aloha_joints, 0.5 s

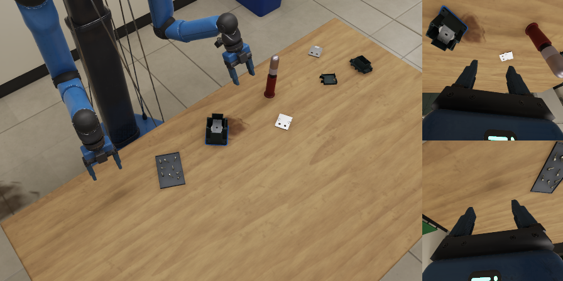R joints 12 -3 117 1 -102 -2, 444 -291 159, 21 -3 -98, 18 98 0, 80. L joints 18 -4 126 3 -100 -22, 454 323 216, 39 7 -92, 7 99 11, 64. Torso joints 742. Base. Camera 1246 -477 1359, -45 37 -81, 63 77 -1
[0.306, -0.062, 2.200, 0.045, -1.740, -0.379, 0.69, 0.209, -0.048, 2.038, 0.009, -1.782, -0.029, 0.86, 0.742, 0.000, 0.000, 0.000]

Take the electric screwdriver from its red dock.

[0.575, -0.026, 2.206, 0.055, -1.682, -0.199, 0.74, 0.208, -0.047, 2.037, 0.008, -1.783, -0.029, 0.86, 0.742, 0.000, 0.000, 0.000]
